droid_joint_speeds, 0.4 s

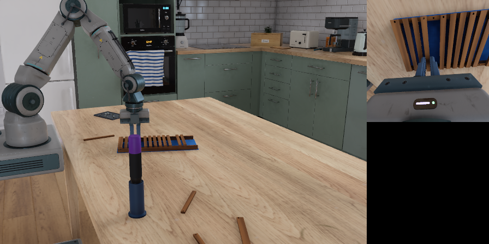R joints -27 32 -45 126 39 36 59, 449 -76 39, 0 0 -100, 96 -28 0, 10. Torso joints 430. Base. Camera 53 -1487 513, 38 89 -27, 92 -39 0

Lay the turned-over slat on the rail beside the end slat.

[0.01, 0.01, 0.01, 0.00, 0.01, -0.01, -0.01, 0.93, 0.000, 0.000, 0.000, 0.000]
